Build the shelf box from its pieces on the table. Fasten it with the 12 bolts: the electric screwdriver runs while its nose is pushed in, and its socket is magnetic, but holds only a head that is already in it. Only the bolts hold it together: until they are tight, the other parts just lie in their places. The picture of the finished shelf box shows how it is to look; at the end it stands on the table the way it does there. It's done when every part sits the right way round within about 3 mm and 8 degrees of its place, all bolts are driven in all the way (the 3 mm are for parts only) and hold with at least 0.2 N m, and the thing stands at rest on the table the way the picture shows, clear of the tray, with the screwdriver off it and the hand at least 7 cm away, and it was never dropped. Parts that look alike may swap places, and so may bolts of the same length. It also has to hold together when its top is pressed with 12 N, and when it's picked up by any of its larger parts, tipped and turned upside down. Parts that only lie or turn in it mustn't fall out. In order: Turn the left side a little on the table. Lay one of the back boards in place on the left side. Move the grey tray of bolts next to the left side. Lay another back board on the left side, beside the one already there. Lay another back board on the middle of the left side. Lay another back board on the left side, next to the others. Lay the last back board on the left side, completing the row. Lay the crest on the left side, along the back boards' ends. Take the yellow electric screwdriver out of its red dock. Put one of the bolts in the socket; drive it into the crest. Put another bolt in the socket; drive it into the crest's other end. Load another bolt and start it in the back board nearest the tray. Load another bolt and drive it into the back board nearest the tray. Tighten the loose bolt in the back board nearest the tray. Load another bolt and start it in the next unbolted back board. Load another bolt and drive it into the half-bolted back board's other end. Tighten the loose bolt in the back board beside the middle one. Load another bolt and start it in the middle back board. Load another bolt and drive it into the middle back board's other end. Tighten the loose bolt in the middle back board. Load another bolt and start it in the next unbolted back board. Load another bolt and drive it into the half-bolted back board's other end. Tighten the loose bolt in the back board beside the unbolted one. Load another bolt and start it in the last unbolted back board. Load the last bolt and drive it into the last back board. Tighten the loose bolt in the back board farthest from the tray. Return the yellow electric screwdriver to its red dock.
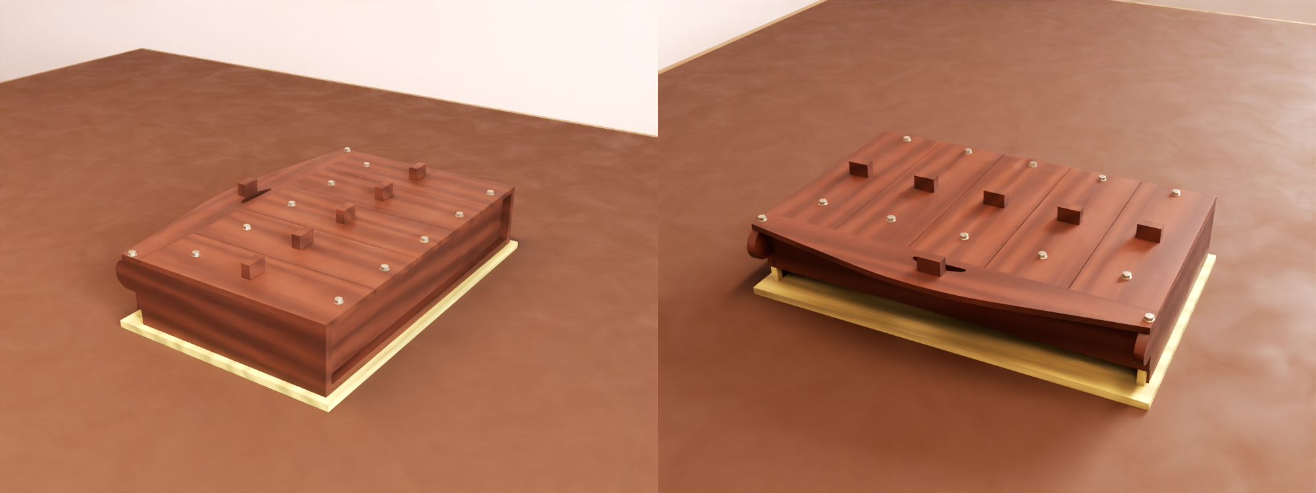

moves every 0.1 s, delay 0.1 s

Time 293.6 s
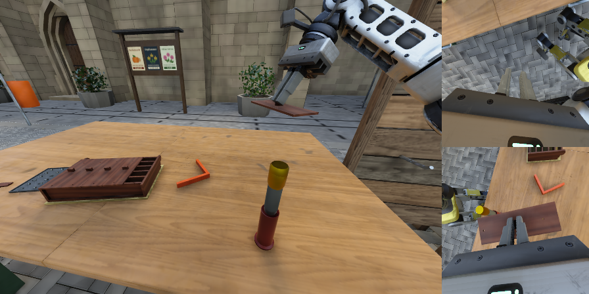C526 R533516343450585485471500596007e593512304 L401530266500600500579500438019e377508207 E478526

R485499502500497500500 L495500487500497500500e500501486 B477499531
R477499502500495500500 L492499480501495500500e502499478 B467499543
R475500503501495500500 L491499479500494500500e503500475 B459498554
R476500503501495500500 L491500480500495500500e504500477 B452497563
R479499502500495500500 L493500482500496500500e504500479 B448497570
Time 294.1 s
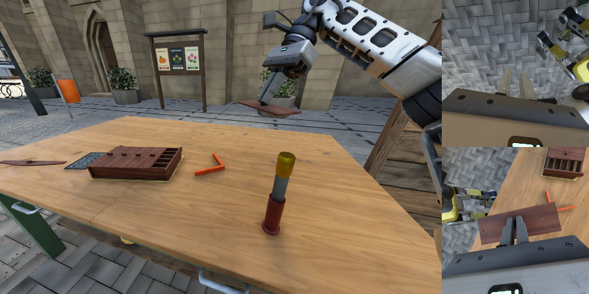C526 R523516344452585481464500593007e588510308 L397530259500600500583500445019e376508204 E478526

R483499501500497500500 L495499485500496500500e504500483 B445497573
R488500501500498500500 L497500493500497500500 B445496574
R495500500 L500500498 B446496572
R501500501 L501500501 B450496567
R507500500501501501500 L501499502499501501500 B456497559
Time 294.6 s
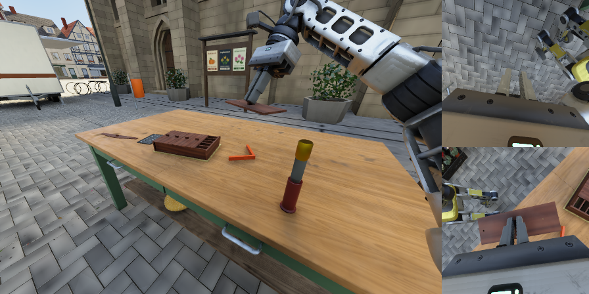C526 R516516345453585478459501591007e582508311 L395530254500600500586500449019e377509198 E478526

R513500500501503501500 L504499508499503501500e498498509 B463498550
R517501499500504500500 L506500514500504500500e496500516 B471499538
R520501498499505500500 L506501518500504499500e496500519 B481500525
R524501497499505500500 L508500521500505500500e498497522 B492500512
R525500498500505500500 L509500521500505500500 B502500505
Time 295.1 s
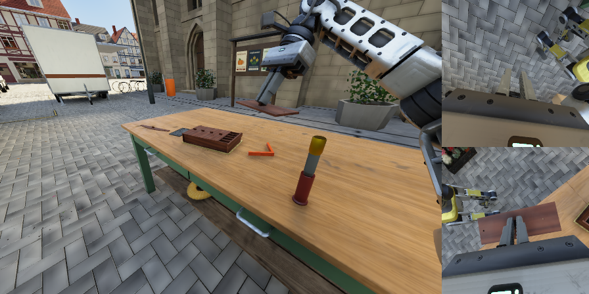C526 R524516344451585482465500594007e587510308 L398530260500600500583500444019e378508199 E478526

R519500498500504500500 L507500516500504500500e499497516 B511500506
B519501513
R496501501499499499500 L498501498500500500500 B527501519
R490501503499498499500 L497501493500498500500 B535501525
R490500504500497500500 L497501493500497500500 B542501530
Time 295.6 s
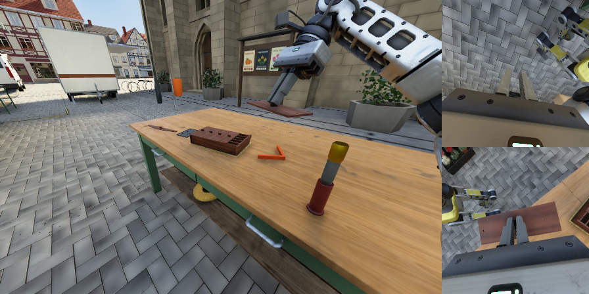C526 R530517343451585483468501595007e593512303 L400530264500600500580500440019e378508204 E478526

R490500504 L497500493e501501492 B548501535
R490500502500498500500 L497500492500498500500 B554502539
R491500502500498500500 L497500493500498500500e501500491 B559502542
R492500502500498500500 L497501494499498499500 B563503545
R494500502 L498500495e502499494 B566503548
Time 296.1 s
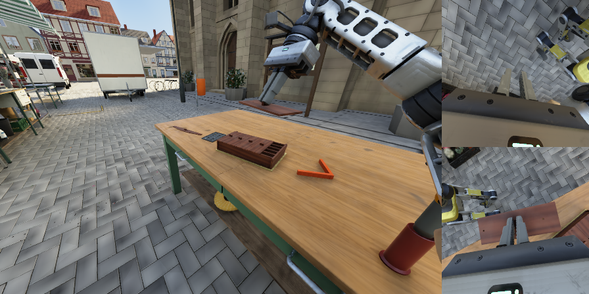C526 R525516345451585481464501593007e590510303 L398530260500600500583500444019e378509199 E478526

R494500501500499500500 L498500496500499500500 B569503549
R496500501 L499500497 B570503550
R497500501500499500500 L500500498500499500500 B570503550
L499500498 B569503550
R500500499 B567503548
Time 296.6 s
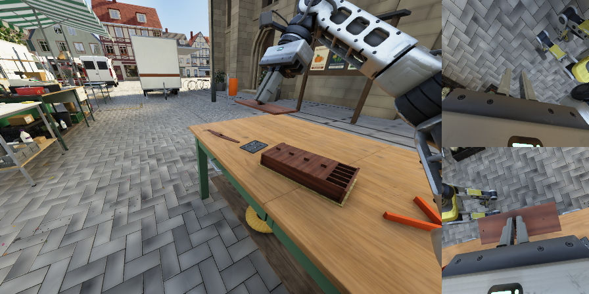C526 R522516345452585480462501593007e588509304 L398530258500600500584500445019e379509196 E478526

R502500499 L500500501 B564503546
R503499499501501500500 L501500503500501500500 B561503543
R504499499 L501500504 B556502540
R505500498500502500500 L501500504500501500500 B550502536
R507500497 L502499504500502501500e499499507 B543501531
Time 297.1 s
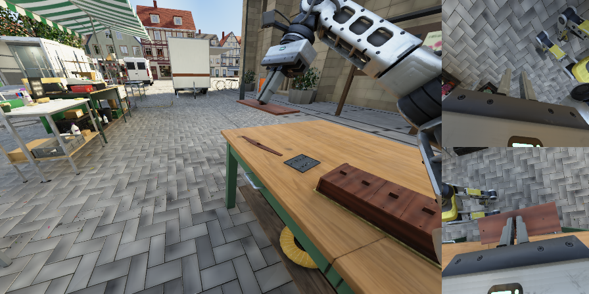C526 R524516345452585481463500593007e588510304 L398530259500600500583500444019e379508197 E478526

R508499497500502500500 L503499506500502501500 B536501526
R510499498500502500500 L503500507500502500500e499500509 B529500521
R510499497500502500500 L503500507500502500500 B521500515
R511500497500503500500 L503500508500503500500e499500510 B513500509
R512500496500503500500 L504499509500503500500
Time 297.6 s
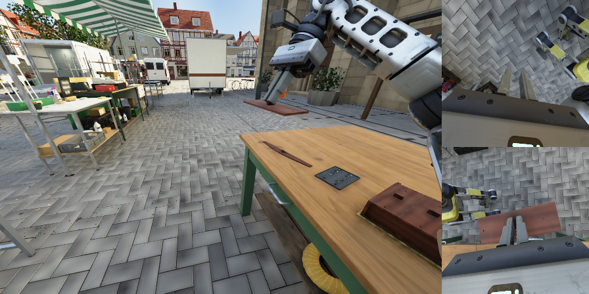C526 R528516343451585482467501594007e590511305 L399530263500600500581500441019e378508202 E478526

R512500496500503500500 L505500509500503500500 B502500496
R513499496500503500500 L506500509501503500500e500498510 B503500488
R514500497500503500500 L506500511500503500500 B507500481
R514500497500503500500 L505501512500503500500 B510500474
R514500497500503500500 L505500512500503500500 B513500467
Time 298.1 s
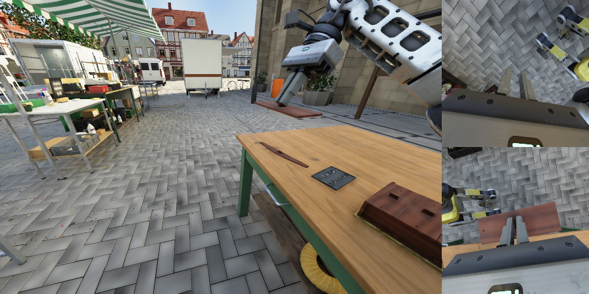C526 R535517342450586486473500596007e594513304 L402530269500600500577500437019e378507206 E478526

R514500496500503500500 L506500511500503500500 B515499460
R514501496500503500500 L506500511500503500500 B517499454
R513500496500503500500 L506500511500503500500 B519499447
R512500496500503500500 L505500510500503500500 B521499442
R511500496500503500500 L505500509500503500500 B523499437
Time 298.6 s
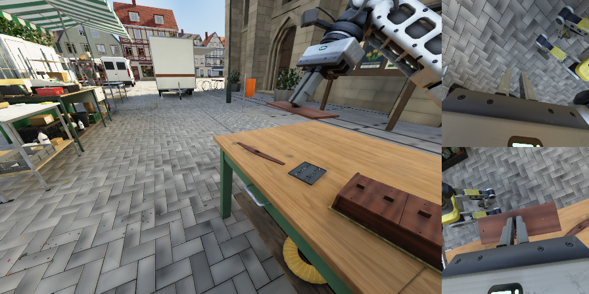C526 R543516339449585489479500598007e598516301 L405530275500600500573500432019e380504210 E478526

R510500497 L505500508500502500500 B524499432
R509499497500502500500 L505500508501502500500 B526498427
R509500497500502500500 L504500507501502500500 B527498424
R508500497500502500500 L504500506500502500500 B528498422
R506500497 L503500504500502500500 B529498420
